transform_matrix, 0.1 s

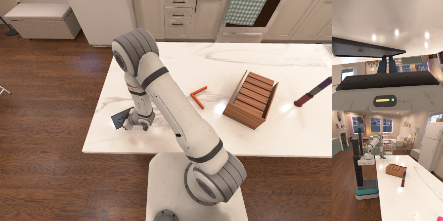R 388 419 22, 24 78 -57, -96 29 0, 6. Base. Head 0 58. Camera -7 150 759, 53 0 -85, 0 -100 0
matrix: -0.169 -0.957 0.238 0.388 -0.548 0.292 0.784 0.419 -0.819 0.002 -0.573 0.022; gripper: 0.006
base: 0.000 0.000 0.000
head: 0.001 1.010

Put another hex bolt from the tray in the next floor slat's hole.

matrix: -0.153 -0.967 0.202 0.391 -0.576 0.253 0.777 0.405 -0.803 0.003 -0.596 0.037; gripper: 0.000
